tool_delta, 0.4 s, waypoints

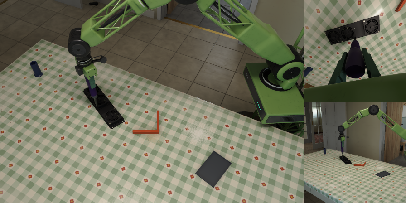R -285 888 814, 1 100 -1, 59 -1 -81, 37. Base. Camera 1084, 0 78 63, 100 0 0

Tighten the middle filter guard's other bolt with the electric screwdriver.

R500500503500500500490
